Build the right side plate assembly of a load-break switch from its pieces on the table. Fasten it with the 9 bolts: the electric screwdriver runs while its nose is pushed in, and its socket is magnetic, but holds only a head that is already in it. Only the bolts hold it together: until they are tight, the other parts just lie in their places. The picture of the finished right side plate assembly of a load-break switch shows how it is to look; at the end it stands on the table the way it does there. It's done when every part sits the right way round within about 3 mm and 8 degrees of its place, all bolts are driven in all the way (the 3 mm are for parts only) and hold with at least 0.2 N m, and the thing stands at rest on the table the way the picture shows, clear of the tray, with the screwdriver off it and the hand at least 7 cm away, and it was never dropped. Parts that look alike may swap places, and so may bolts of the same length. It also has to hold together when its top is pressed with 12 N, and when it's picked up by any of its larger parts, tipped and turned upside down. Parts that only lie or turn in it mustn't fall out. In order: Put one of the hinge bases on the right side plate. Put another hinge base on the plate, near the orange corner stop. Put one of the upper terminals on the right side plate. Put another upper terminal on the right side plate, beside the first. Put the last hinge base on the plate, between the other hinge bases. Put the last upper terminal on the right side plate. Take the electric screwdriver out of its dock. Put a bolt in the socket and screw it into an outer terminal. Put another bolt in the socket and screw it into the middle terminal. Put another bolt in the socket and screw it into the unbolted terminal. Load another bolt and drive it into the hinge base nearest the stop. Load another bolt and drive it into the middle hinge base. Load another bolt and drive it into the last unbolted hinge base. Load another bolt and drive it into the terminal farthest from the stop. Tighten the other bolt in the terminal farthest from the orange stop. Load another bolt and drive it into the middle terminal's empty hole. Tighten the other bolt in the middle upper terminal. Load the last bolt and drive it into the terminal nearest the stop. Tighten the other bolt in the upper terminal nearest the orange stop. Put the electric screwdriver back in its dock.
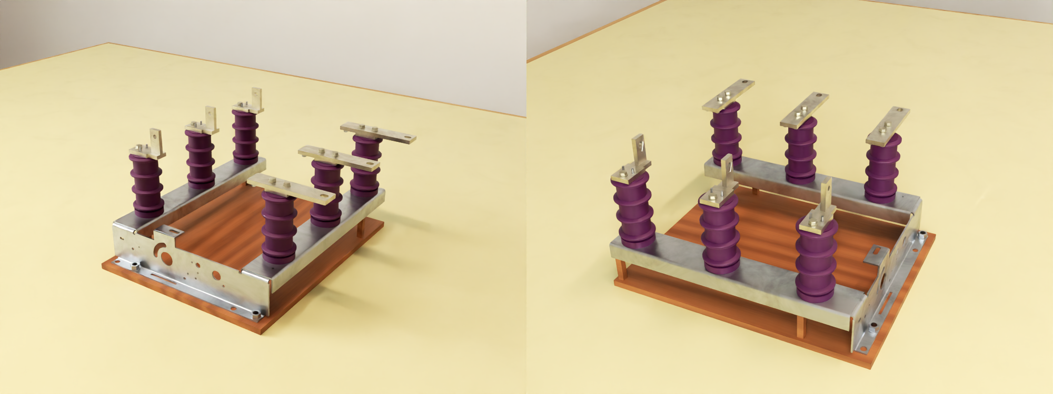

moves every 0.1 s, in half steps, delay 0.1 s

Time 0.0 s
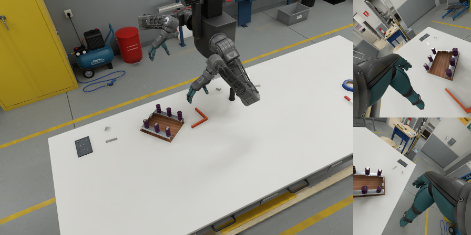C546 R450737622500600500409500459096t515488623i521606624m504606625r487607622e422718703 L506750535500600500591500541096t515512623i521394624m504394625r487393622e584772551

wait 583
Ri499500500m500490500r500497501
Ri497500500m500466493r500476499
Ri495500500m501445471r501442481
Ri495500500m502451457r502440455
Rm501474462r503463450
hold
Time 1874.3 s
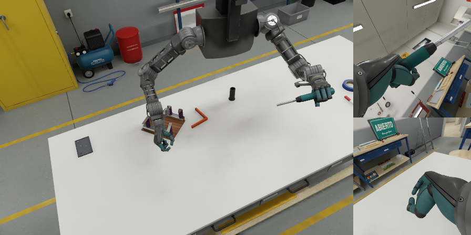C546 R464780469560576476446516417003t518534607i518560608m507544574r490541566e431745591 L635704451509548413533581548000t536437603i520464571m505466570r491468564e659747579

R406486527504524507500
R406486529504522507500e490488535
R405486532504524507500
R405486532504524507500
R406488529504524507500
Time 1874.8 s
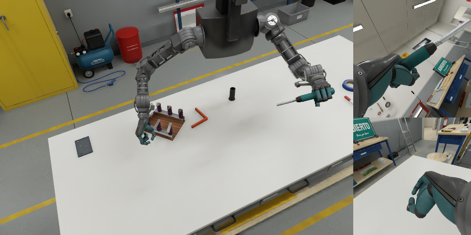C546 R437777477548581466428515432003t518534607i518560608m507544574r490541566e428742601 L635704451509548413533581548000t536437603i520464571m505466570r491468564e659747579

R406486527504524507500
R406486527504524507500e497494519
R406488529502524508500
R404488530502524508500
R404488530503524505500
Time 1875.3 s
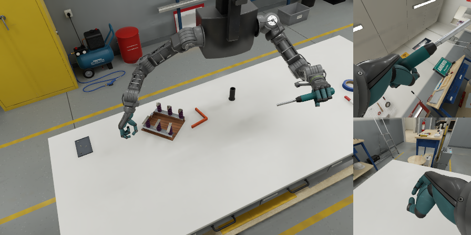C546 R411773485535584459414511450003t518534607i518560608m507544574r490541566e428742607 L635704451509548413533581548000t536437603i520464571m505466570r491468564e659747579

R404486528503524505500e493490506
R404486528501524506500 L500498500
R404486528502524508500 Lr500491489
R406488527501524506500e493488496
R406486527501524506500
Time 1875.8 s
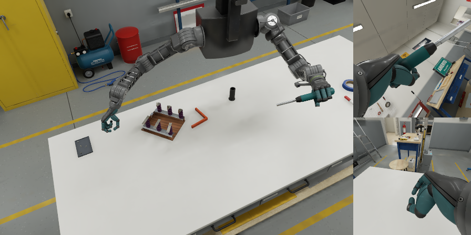C546 R384770493520587455405507471003t518534607i518560608m507544574r490541566e427740608 L635704451510548413533581548000t536437603i520464571m505466570r491468564e659747579

R404486530501524506500
R404486528501524506500
R406486527499524506500e490478484
R408486527499524506500 Lr499491489
R406488527501524506500
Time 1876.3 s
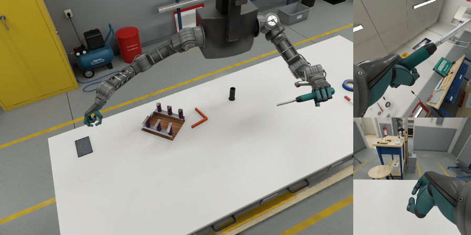C546 R357766501506588452400503493003t518534607i518560608m507544574r490541566e424736605 L635704451510548413533581548000t536437603i520464571m505466570r491468564e659747579

R406488527501524506500
R405486525499522506500 Lm501488489
R409488524499522504500
R419490522499520504500e487458462
R433492519499516504500 Lm500488489
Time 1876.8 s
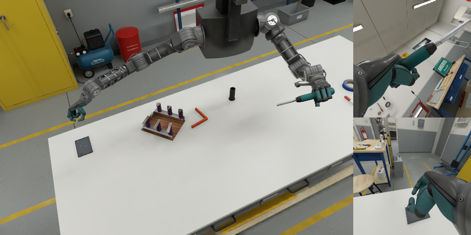C546 R331763509493588453401499514003t518534607i518560608m507544574r490541566e421728596 L635704451510548413533581548000t536437603i520464571m506466570r491468564e659747579

R452494514499512504500
R473494509
R489498505500504502500
hold
hold
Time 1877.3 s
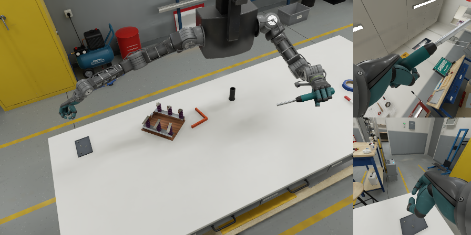C546 R319761513486587453403497523003t518534607i518560608m507544574r490541566e420721590 L635704451510548413533581548000t536437603i520464571m506466570r491468564e659747579

hold
Lm499488489
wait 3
Lr499491489
hold
Re493484506
Re492472508
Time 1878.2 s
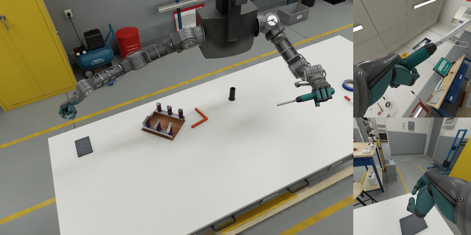C546 R319762513486587453403497524003t518534607i518560608m507544574r490541566e420721590 L635704451510548413533581548000t536437603i520464571m505466570r491468564e659747579

Re491472506 Lm500488489
Re493474504
Re493478504
Re494476501
Re496478501
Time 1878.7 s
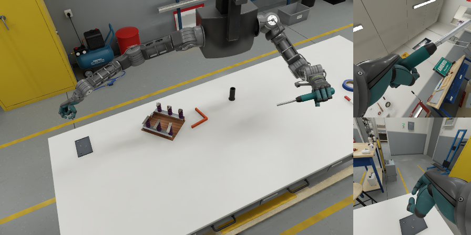C546 R319761513485587454403496524003t518534607i518560608m507544574r490541566e418714592 L635704451510548413533581548000t536437603i520464571m505466570r491468564e659747579

Re496478499
Re496480499 Li502491487
hold
hold
hold
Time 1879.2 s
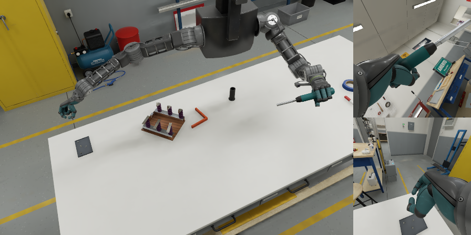C546 R319761513485587453403496524003t518534607i518560608m507544574r490541566e417709592 L635704451510548413533581548000t536437603i520464571m505466570r491468564e659747579

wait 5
Lm501488489r499491490
hold
hold
R500504498 L500502500
R500512498e498508499 L500510500m500488489e501514498
R501520498e498520500 L500520500r499491489e501526498
R500528500e499532502 L500528500e501532498
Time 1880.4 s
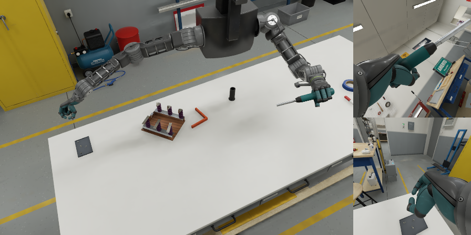C546 R319762513485587453403496524003t518534607i518560608m507544574r490541566e417710591 L635705451510548413533581548000t536437603i520464571m506466570r491468564e659748579

R500534500e500536500 L502532500i501491487e500536498
R500544500e500544500 L502542500m499488489e500544500
R500552500e500552500 L500550500e500552500
R500558500e500560500 L500556500e502558500
R500564498e500566500 L500562500e501566498
